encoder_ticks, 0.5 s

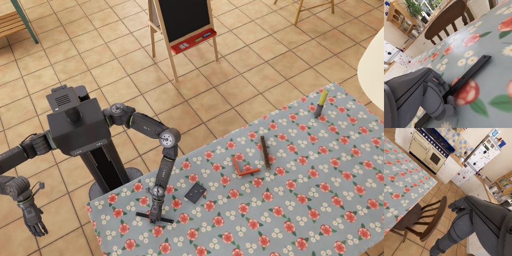R joints 126 63 -99 111 -94 81 -131, 504 -261 1196, 0 0 -100, 100 0 0, 81, tips 13 -10 103, 18 89 104, 3 89 105, -11 90 102, -24 88 86. L joints 85 42 -136 93 7 -8 83, 507 179 760, 3 -3 -100, -72 69 -5, 7, tips 15 -25 90, 15 -51 92, 6 -37 55, -8 -35 49, -18 -34 44. Torso joints 734. Base. Camera 1277 179 2513, -57 20 -80, 42 91 -6
3481,2764,918,3317,975,2964,557,81,13,-10,103,18,89,104,3,89,105,-11,90,102,-24,88,86,3019,2529,502,3106,2130,1954,2998,7,15,-25,90,15,-51,92,6,-37,55,-8,-35,49,-18,-34,44,734,0,0,2048

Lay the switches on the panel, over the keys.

3484,2762,920,3312,980,2968,554,81,13,-10,103,18,89,104,3,89,105,-11,90,102,-24,88,86,3041,2474,457,2971,2030,2266,2903,3,14,-26,89,16,-47,89,6,-37,55,-8,-35,49,-17,-34,45,731,0,0,2048
